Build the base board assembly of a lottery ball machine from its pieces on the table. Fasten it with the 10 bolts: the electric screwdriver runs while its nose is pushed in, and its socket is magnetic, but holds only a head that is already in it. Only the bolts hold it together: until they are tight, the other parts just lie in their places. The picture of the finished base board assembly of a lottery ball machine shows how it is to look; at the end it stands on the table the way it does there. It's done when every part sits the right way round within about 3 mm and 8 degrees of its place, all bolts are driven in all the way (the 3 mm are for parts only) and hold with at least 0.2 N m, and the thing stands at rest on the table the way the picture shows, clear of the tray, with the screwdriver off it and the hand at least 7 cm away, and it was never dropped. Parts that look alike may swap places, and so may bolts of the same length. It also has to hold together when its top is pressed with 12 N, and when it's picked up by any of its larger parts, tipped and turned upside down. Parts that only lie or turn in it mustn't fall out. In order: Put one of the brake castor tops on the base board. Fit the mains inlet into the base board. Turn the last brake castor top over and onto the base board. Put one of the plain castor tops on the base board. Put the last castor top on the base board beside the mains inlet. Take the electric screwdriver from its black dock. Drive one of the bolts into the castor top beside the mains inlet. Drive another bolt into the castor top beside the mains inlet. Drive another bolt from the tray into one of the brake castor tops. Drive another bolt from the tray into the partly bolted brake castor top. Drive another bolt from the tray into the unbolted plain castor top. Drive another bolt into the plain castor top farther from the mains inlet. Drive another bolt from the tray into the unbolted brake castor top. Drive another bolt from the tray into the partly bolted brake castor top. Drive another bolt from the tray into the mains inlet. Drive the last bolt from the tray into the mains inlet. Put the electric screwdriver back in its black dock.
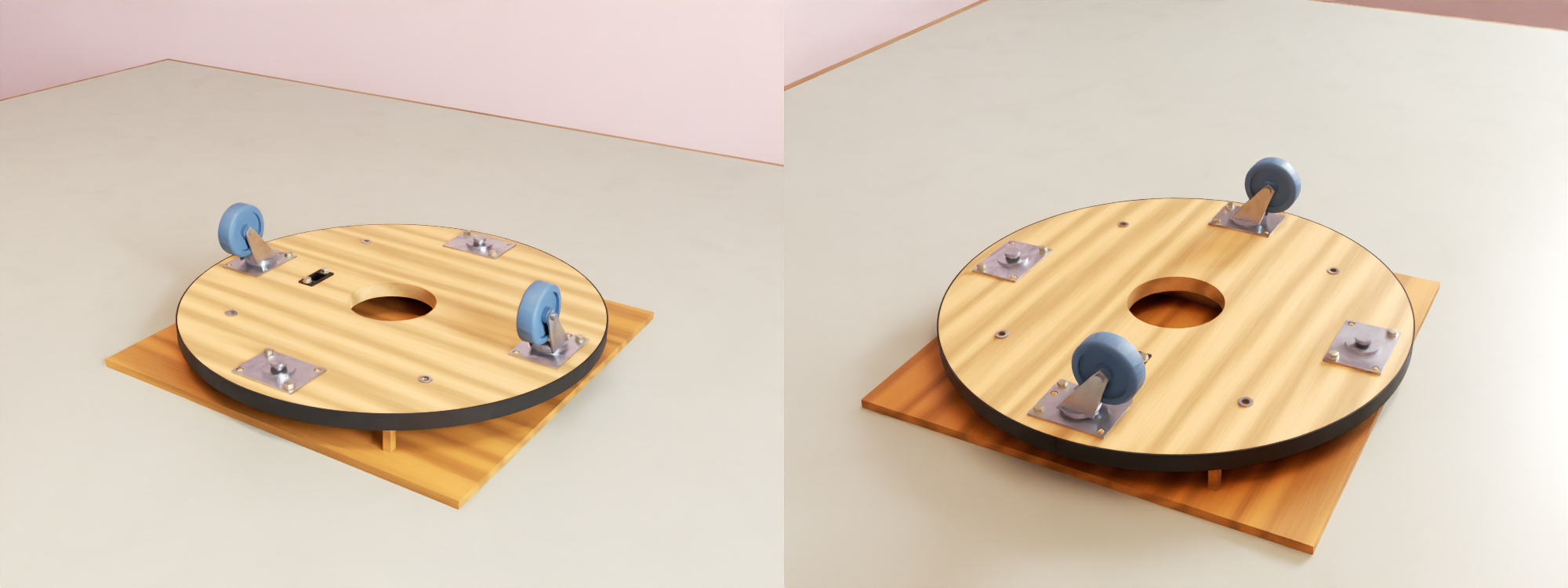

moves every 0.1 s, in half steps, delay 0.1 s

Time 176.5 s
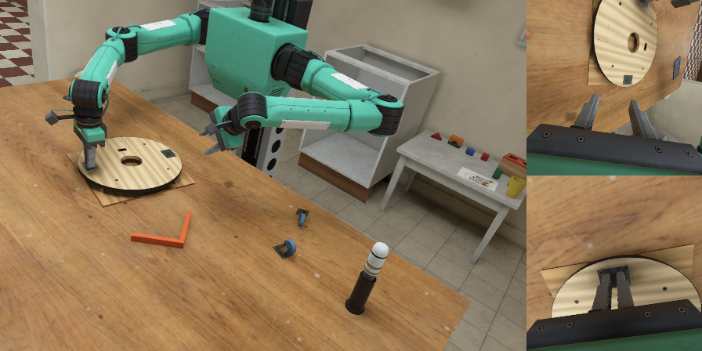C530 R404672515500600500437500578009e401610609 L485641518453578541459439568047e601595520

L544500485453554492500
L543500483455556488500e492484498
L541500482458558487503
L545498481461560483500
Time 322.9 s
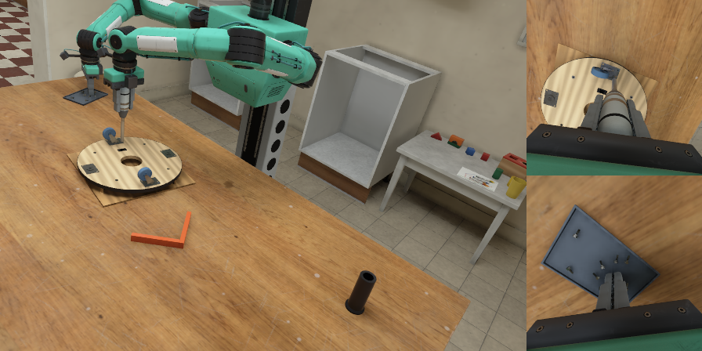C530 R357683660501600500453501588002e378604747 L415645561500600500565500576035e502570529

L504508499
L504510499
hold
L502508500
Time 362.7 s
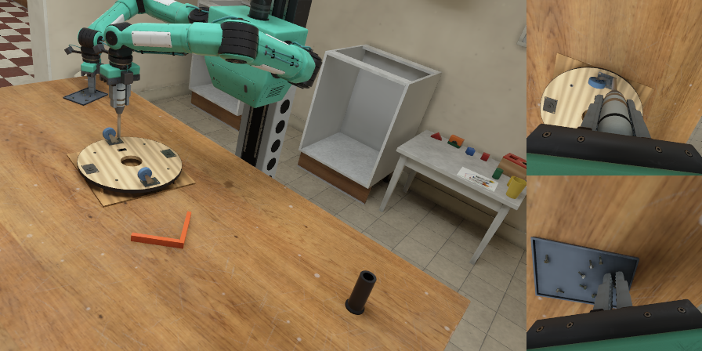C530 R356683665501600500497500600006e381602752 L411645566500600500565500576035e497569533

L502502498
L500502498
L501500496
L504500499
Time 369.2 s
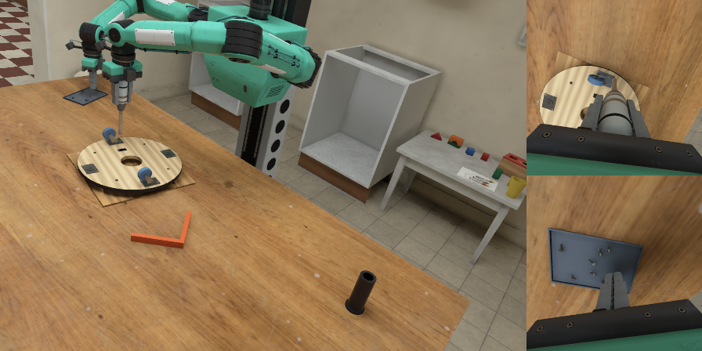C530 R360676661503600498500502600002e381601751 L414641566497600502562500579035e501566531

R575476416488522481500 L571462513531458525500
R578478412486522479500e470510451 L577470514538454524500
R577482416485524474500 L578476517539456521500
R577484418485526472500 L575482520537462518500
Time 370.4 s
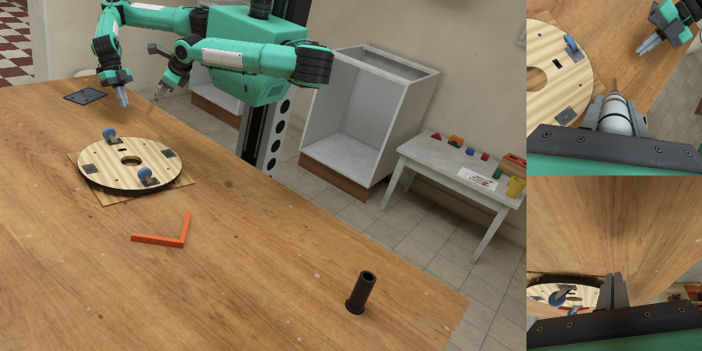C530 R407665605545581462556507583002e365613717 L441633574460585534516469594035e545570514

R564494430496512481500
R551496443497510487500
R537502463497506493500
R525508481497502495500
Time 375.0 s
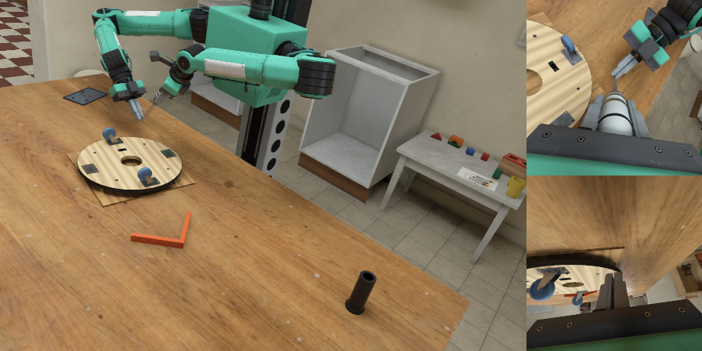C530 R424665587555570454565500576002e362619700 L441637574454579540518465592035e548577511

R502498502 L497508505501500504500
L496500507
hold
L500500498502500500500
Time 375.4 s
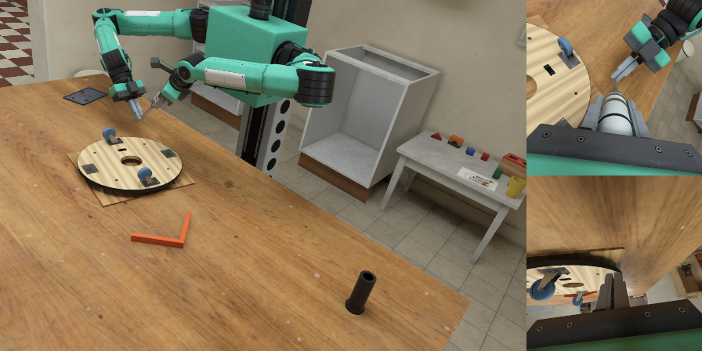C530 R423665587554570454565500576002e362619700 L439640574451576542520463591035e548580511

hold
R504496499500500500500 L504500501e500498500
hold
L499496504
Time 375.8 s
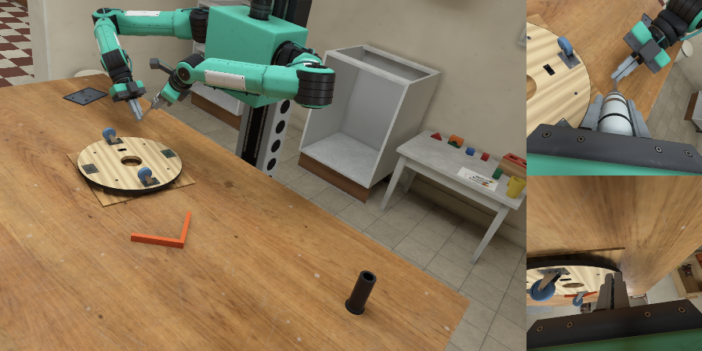C530 R424665587554570454565499576002e362619700 L439641574451576543520462590035e549580510

R502498500 L498498502
L498500500
L502502498494508507500
L502502500477532520500
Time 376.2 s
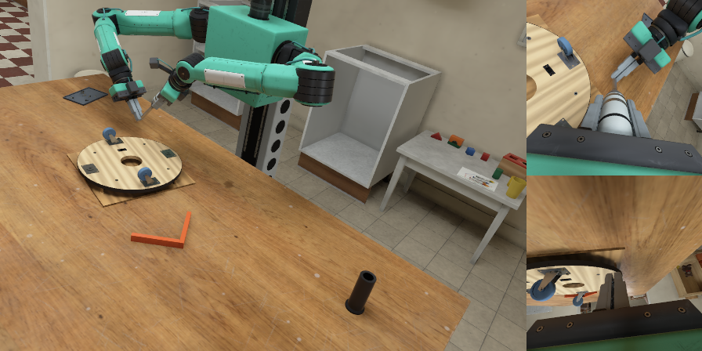C530 R423665587554570454565499576002e362619700 L439640574451576543520462590035e548580511

L500500502465552529500
L498500502460560534500
L498500502460562534500e497522497
L500500502460562534500
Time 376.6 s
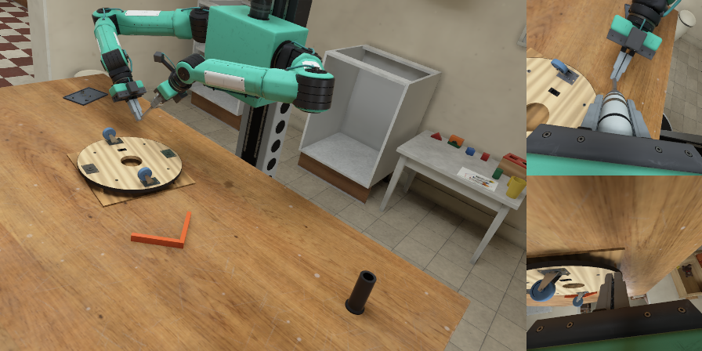C530 R423665587554571454565499576002e362619700 L439641574451576543555489583035e549585510

L500500502460562534500
L500498502460562534500
L500498502470546526500e496512499
L500498502492512509500
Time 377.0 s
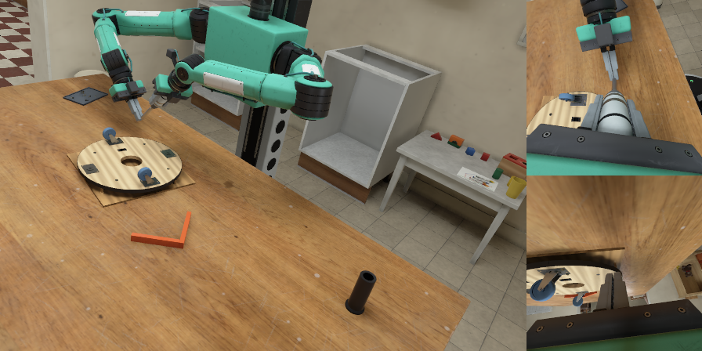C530 R424665587554570454565499576001e362619700 L439641574451576543584527547035e549589509

L502498502507488495500
L502498502508486493500
hold
hold
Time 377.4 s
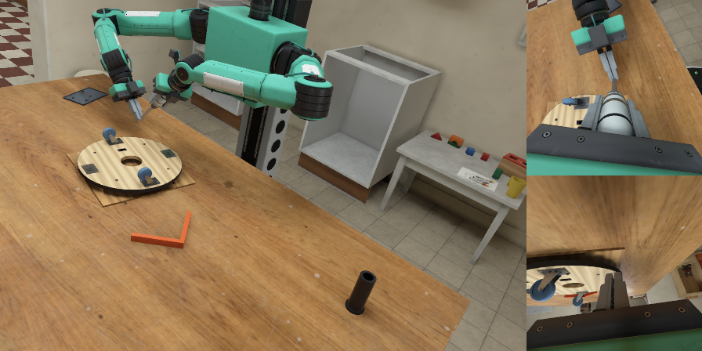C530 R423665587554570454565499576002e362619700 L439641574451576543584529545035e549589509

hold
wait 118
R504498501500500500514
R504498501500500500512
hold
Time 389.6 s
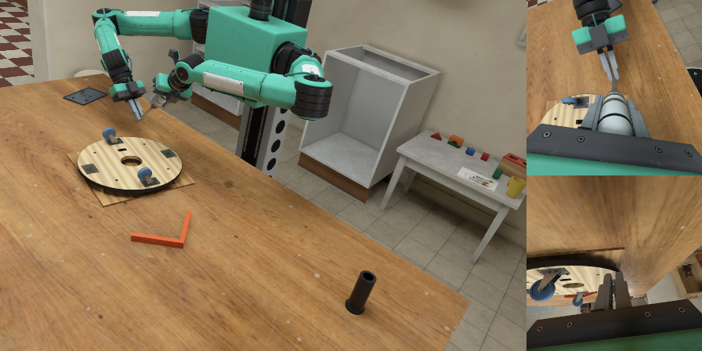C530 R424665587554570454565499576015e362619700 L439641574451576543584528546035e549588509

hold
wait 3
R495490505 L504486499
R487482514 L507472495
R473480531506504501500e501476533 L505456485500498498500
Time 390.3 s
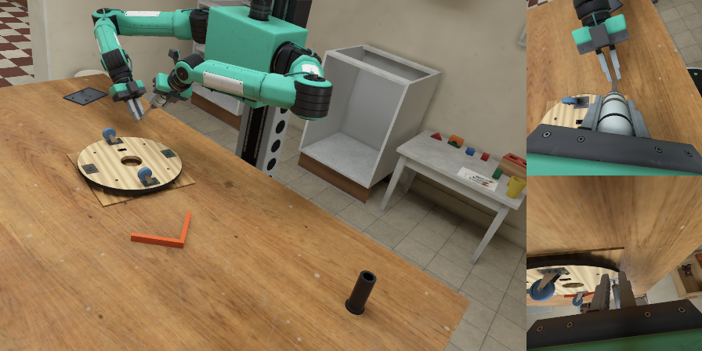C530 R423665588554570454565499576014e362619700 L439640574451576542584528546035e549588509

R456486552511508504500 L500444471497496493500
R442494569517512506500 L486444452495494487500
R433502582525514507503 L470454432492490480500
R431504583530518511500 L456460417491486476500
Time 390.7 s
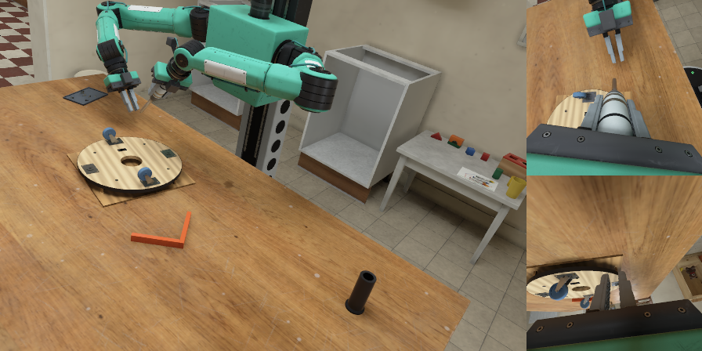C530 R412662600549576458570494571014e364612716 L437629565456581539585523548035e547580510

R431506583532522513500 L451466412489484473500
R428506587534526515495 L450474409487482473500e428460521
R427506591533528517500 L448480409485482472500
R425506590533528519500 L445488411483480474500
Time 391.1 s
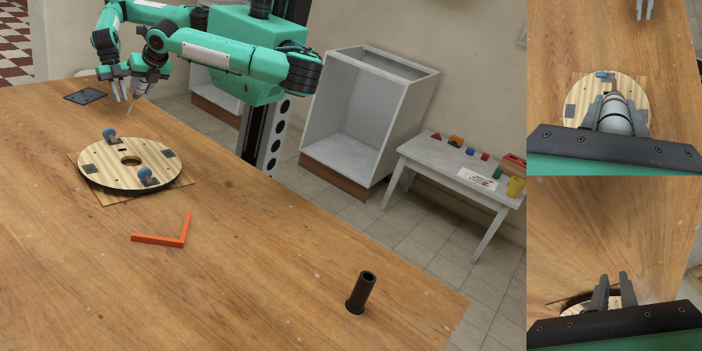C530 R398663616537588469581486557017e367608726 L427624548468590529582511556035e537574513

R423510590533530519500 L443492412483480474500
R423510590530530521500 L445500411483480474500
R425510592526528522500 L447506411483480476500e398494548
R427512591522526521500 L453522414484482480500
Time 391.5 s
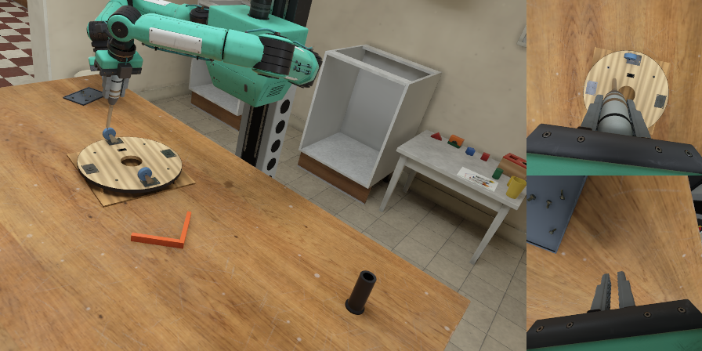C530 R380666639517598486594489532012e374603741 L413623526486598513574501567035e512569523

R430516587521524519503 L459540422483484482500
R441524573517520516500 L472558439486488487500
R453534557512514513497 L485564464490492492500
R472534537507508508500 L497554483493494494500
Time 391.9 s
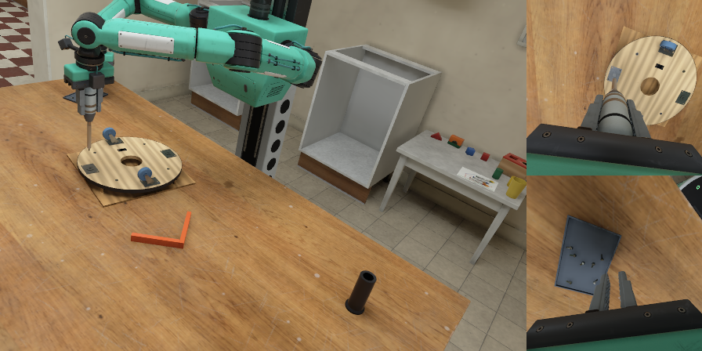C530 R367670655504600497599496517015e379602748 L405631513497600504567499574035e499574530

R490528516 L503536495
R497516503 L504516499
R502506500
L504498501
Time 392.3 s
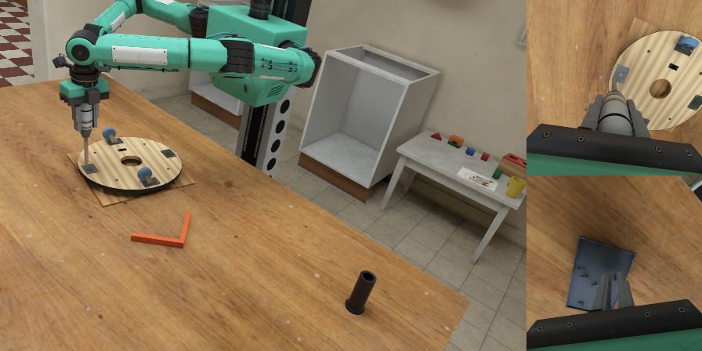C530 R362677659501600499599499513010e380602749 L404640510500600501565500576035e496579530

hold
R502496498
hold
hold
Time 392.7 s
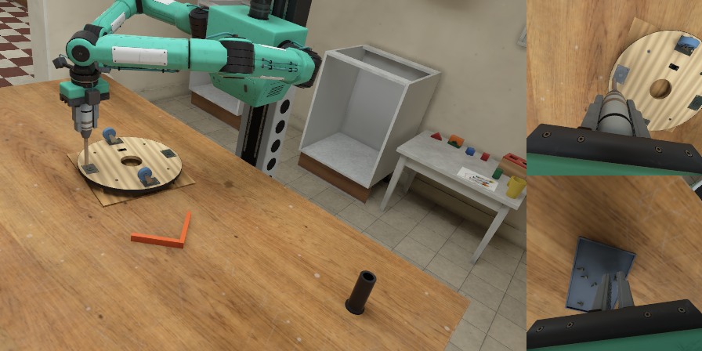C530 R362677659501600499599499513010e380602749 L404640510499600501565500576035e496579530

hold
hold
hold
hold
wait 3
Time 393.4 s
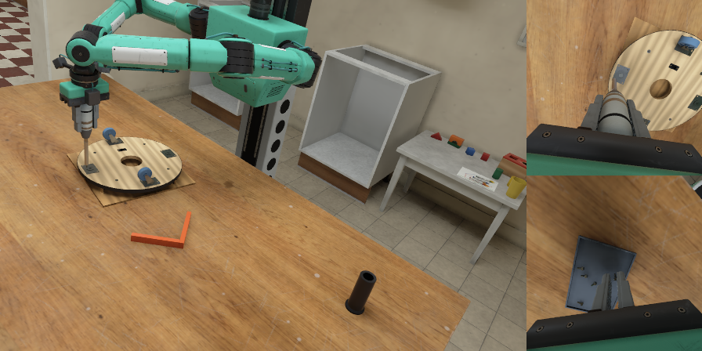C530 R362677659501600499599499513010e380602749 L404640510499600501565500576035e496579530

hold
hold
hold
hold
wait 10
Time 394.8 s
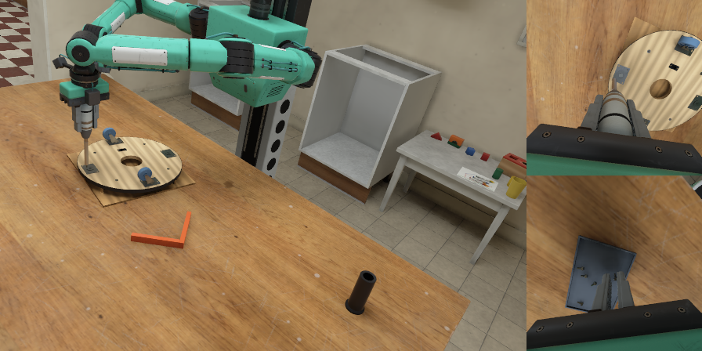C530 R362677659501600499599499513010e380602749 L404640510499600501565500576035e496579530

hold
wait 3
R502502500500502500500 L504500499
R502508500500504500500 L507510497
R502516498500506502503 L509516496
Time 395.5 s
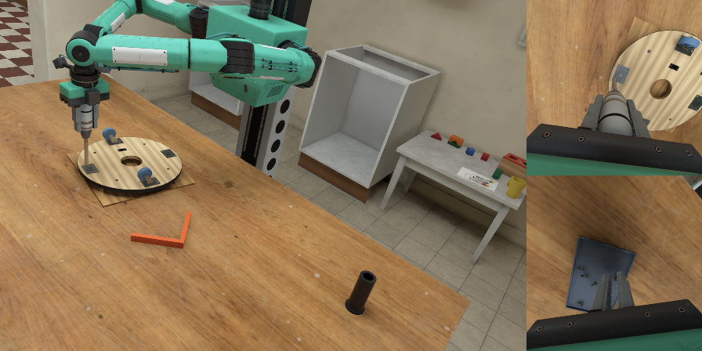C530 R362677659501600499599499512010e380602749 L404640510499600501565500576035e496579530

R502522498502506502503 L509514498
R502522498502506500495 L505508497
R502516500 L500502498
R502508502 L502498498
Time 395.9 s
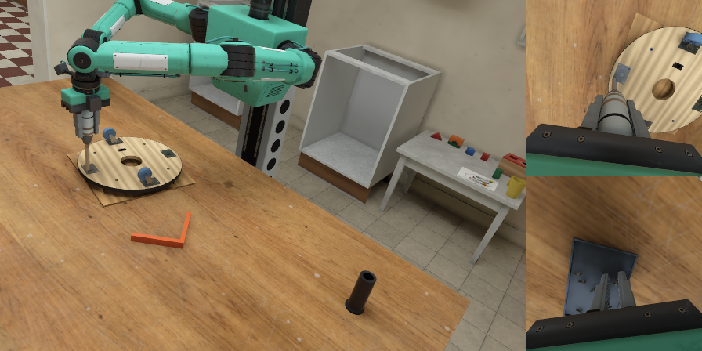C530 R362682659501600500600499508012e378603748 L405644509499600501565500576035e497581529

R502502500 L506498501
hold
L502498502
L497498503
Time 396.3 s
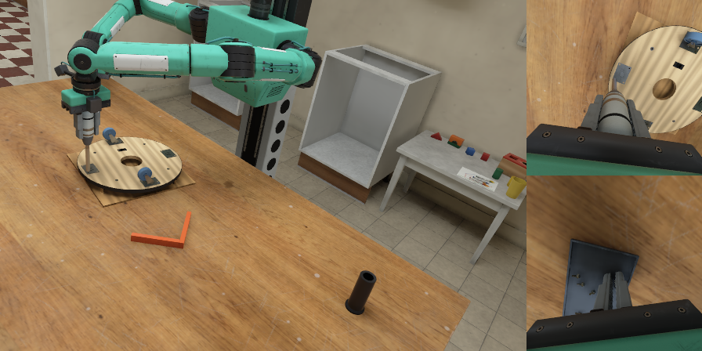C530 R362683659501600500600499508006e378603748 L406644509499600501565500576035e497581529

L500498500
L504496499
L508496502
hold
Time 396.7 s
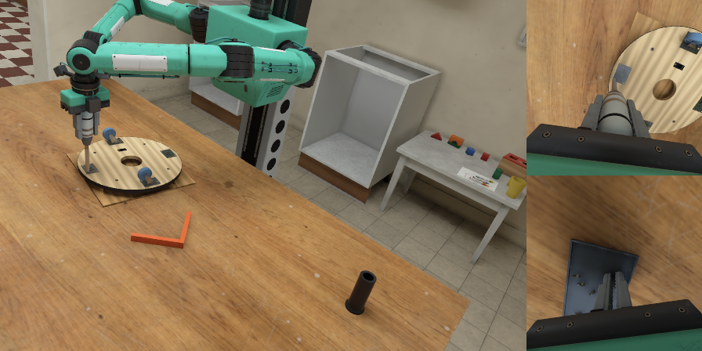C530 R362683659501600500600499508006e378603748 L405645509500600501565500576035e497581529

hold
L500498500
hold
hold
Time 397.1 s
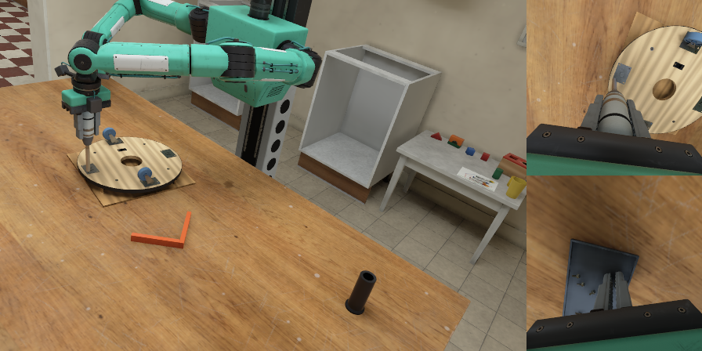C530 R362683659501600500600499508006e378603748 L405645509499600501565500576035e497581529

hold
hold
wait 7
R502500500500500500494
L504498501
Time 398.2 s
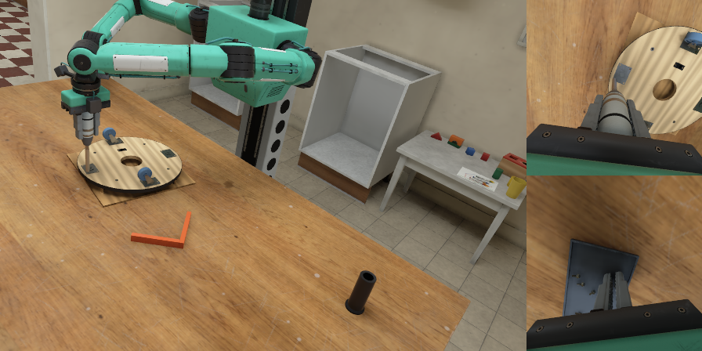C530 R362683659501600500600499508004e378603748 L405645509499600501565500576035e497581529

L502500500
L500500498
L500500498
L504500499
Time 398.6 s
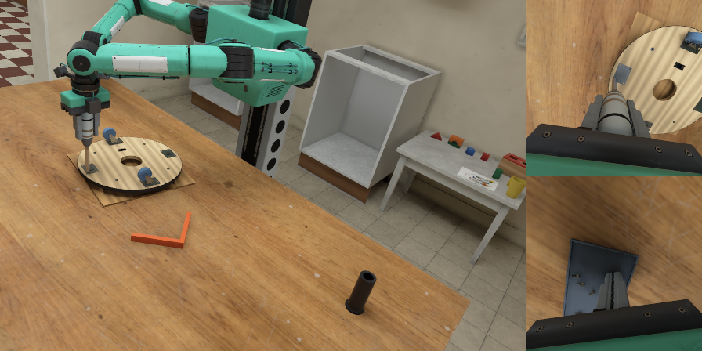C530 R362683659501600500600499508002e378603748 L405645509500600501565499576035e496582529

L508500502
L503498503
R502500502500500500500 L500500502
L500502502
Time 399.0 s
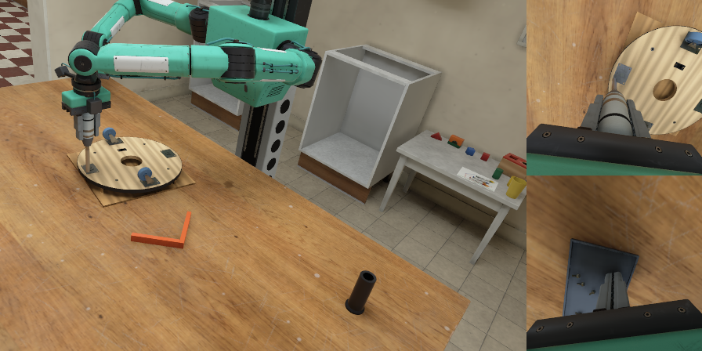C530 R362683659501600500600499508002e378603748 L405645509500600501565500576035e497582529

L502506500
L504510499
R502500500 L504510499
hold
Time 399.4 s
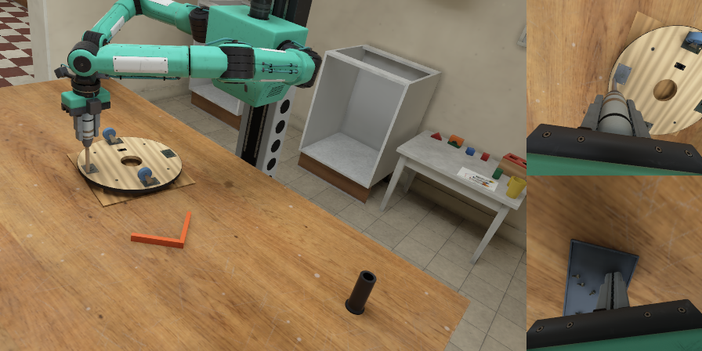C530 R362683659501600500600499508002e378603748 L405646509499600501565500576035e497582529

L502508500
hold
L502508500
hold
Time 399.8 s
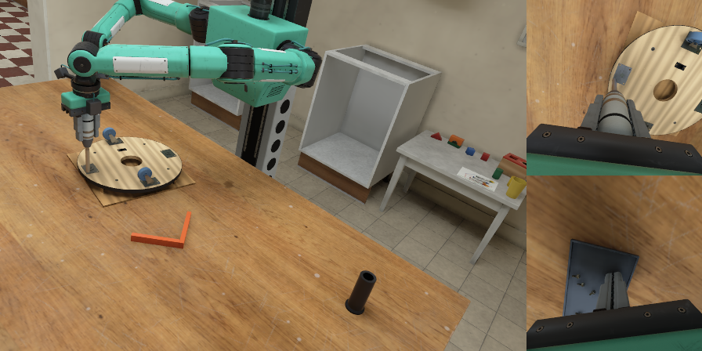C530 R362683659501600500600499508002e378603748 L405646509500600501565500576035e497582529

hold
hold
hold
hold
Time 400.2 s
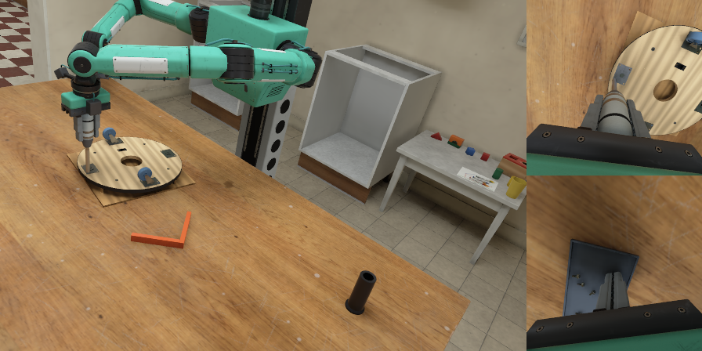C530 R362683659501600500600499508002e378603748 L405646509500600501565500576035e497582529

hold
L502508500
hold
hold
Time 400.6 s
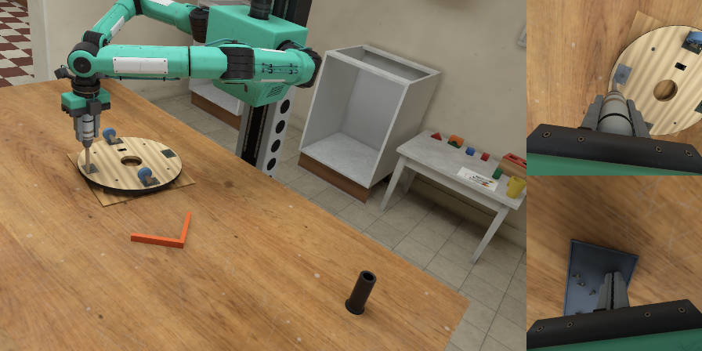C530 R362683659501600500600499508002e378603748 L405646509500600501565500576035e497582529

hold
hold
L502508500
hold
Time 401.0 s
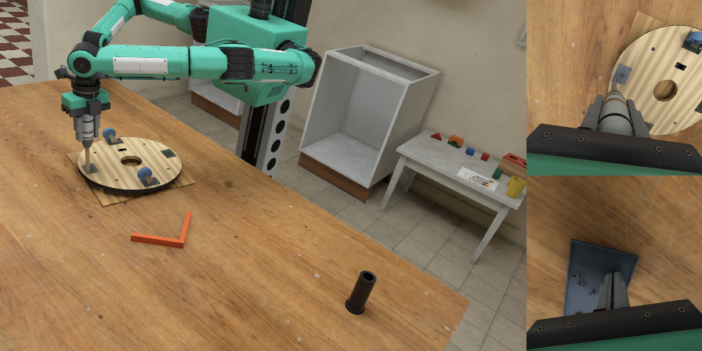C530 R362683659501600500600499508002e378603748 L405647509500600501565500576035e497582529

hold
hold
hold
hold
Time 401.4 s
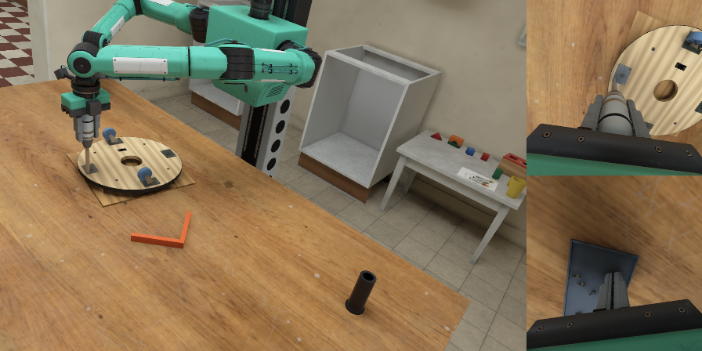C530 R362683659501600500600499508002e378603748 L405647509500600501565500576035e497583529

L502508500
hold
L502508500
hold
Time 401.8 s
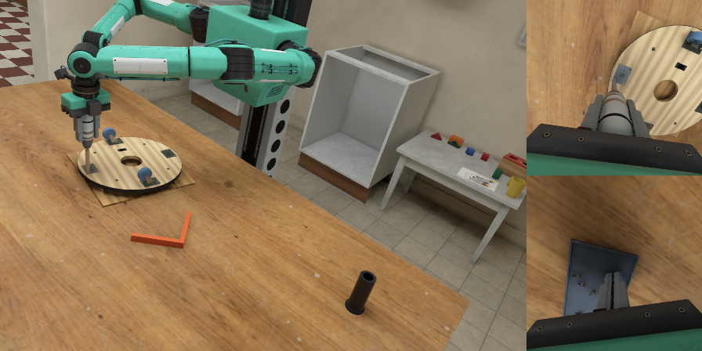C530 R362683659501600500600499508002e378603748 L405647509500600501565500576035e497583529

hold
L502508500
hold
hold
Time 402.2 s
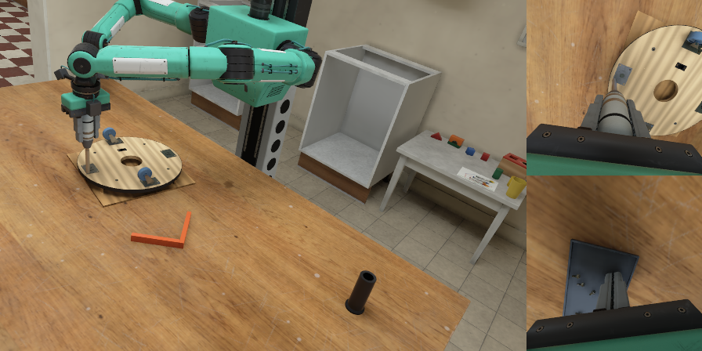C530 R362683659501600500600499508002e378603748 L405647509500600501565500576035e497583529

hold
hold
hold
hold
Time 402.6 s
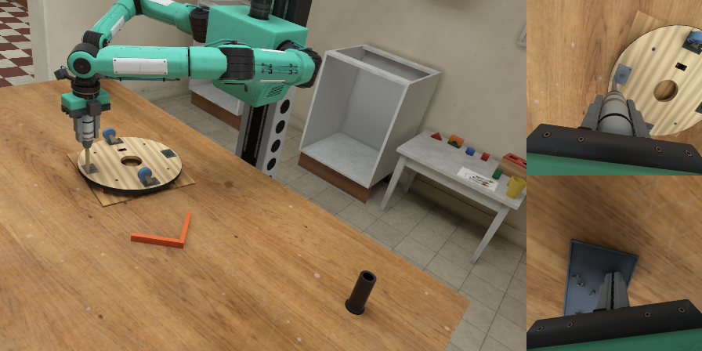C530 R362683659501600500600499508002e378603748 L405647510500600501564500577035e497583529

hold
hold
L502508500
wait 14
R502494500 L502500500
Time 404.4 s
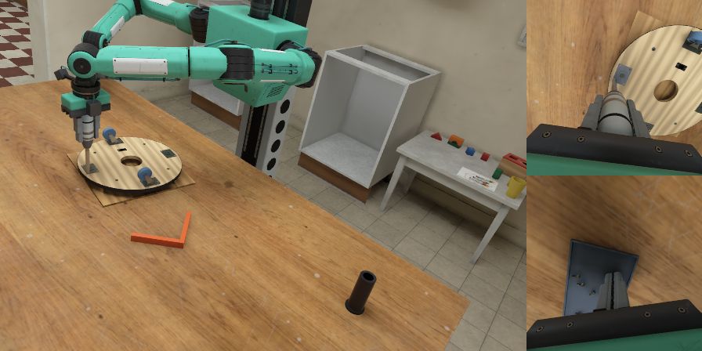C530 R362683659501600500600499508002e378603748 L405647510500600501565500576035e497583529

R502482498 L502486500
R510466490498498500500 L505464505502498502500
R523456476497496497500 L512438513503496505500e517464497
R539454459493490492500 L524420532505492507500
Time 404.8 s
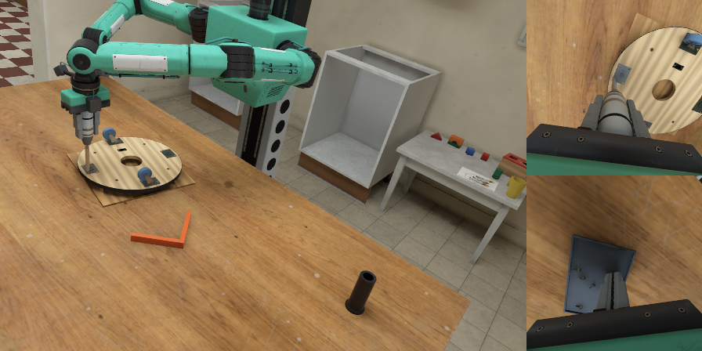C530 R363679657501600499600499508002e379603748 L405643510499600501564499577035e497581529

R554462440490484490500 L534424552508486510500
R565474428486480487500e473504455 L543436568514480513500
R570482421483476484500 L551448578516478514500
R574486420479474481500 L555460585517476514500
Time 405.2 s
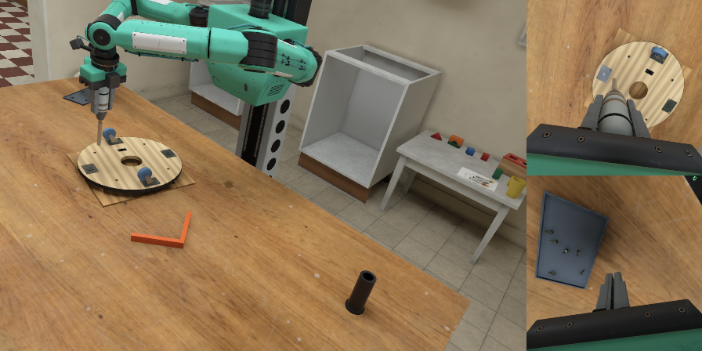C530 R377671641512599490597491524002e373604739 L414626524489599509553499585035e514567522

R574488420476472480500e475512454 L558472592521474515500
R572486419471472482500 L557478596523474515500
R571482419471472484500 L559484597524474513500e573494485
R573482417471472484500e477516446 L559488597524474511500
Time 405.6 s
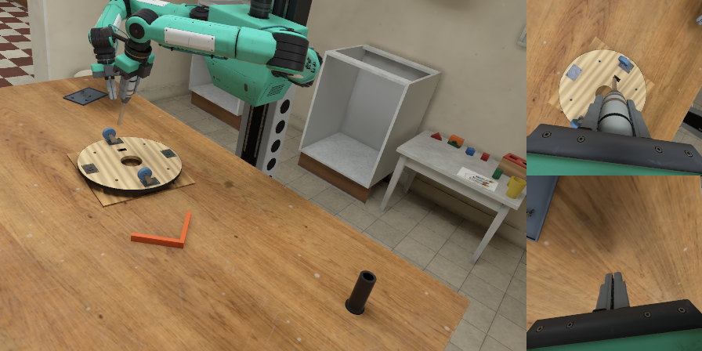C530 R390669626527594477589485543002e370606732 L425623542477596519539491592035e528566518

R571484415468472485500 L558492594522476511500
R569484417468474487500 L554500591522478511500e553500489
R570484421468476487500 L552510591523480509500
R570486423470480489500 L542528581519484506500
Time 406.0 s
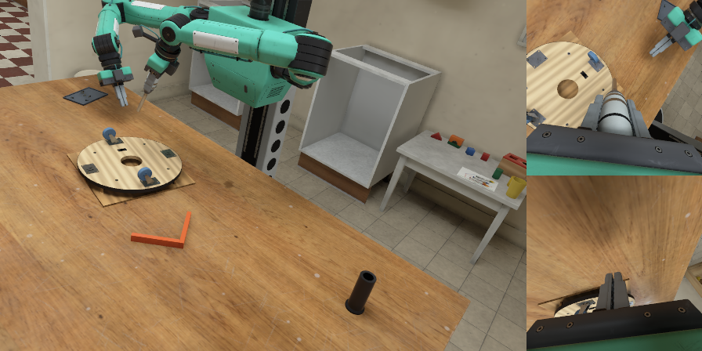C530 R406665608543583464576488564002e365609720 L437622562465589529523478595035e542564516

R567490426473482492500 L526544561513488505500
R559492433477486493500 L510546539509494504500e493514496
R551494443483490494500 L502536521506498501500
R537500461488494497500 L500520508502498500500
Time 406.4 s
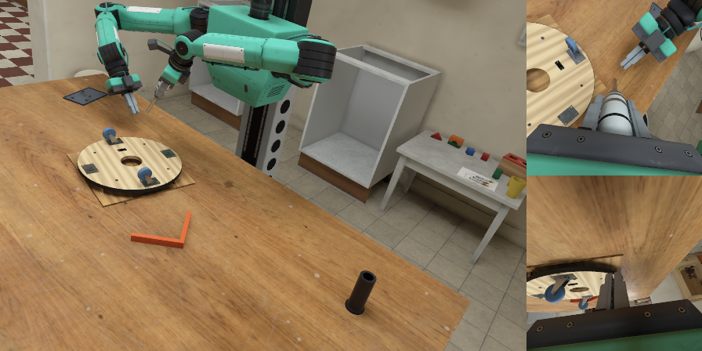C530 R420663591553572455566498575002e362616704 L441632574461585534517470594035e545567515

R525506477
R516506491498498500500
R509502498
R502500500498500500500 L502498500
